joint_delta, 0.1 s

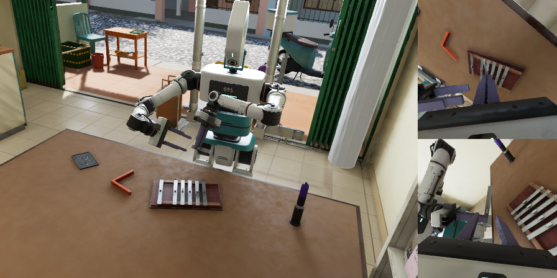R joints 66 31 -50 62 -57 107 -18, 460 -112 988, -49 73 -47, 56 -15 -81, 50. L joints 91 4 -91 119 -125 95 -26, 394 -75 942, 56 -14 -81, -49 73 -47, 3. Torso joints 333. Base. Camera 1714 267 1703, -87 -19 -46, -26 96 9

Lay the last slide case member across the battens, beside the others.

R499501500504501499502492 L500500500500500500500497
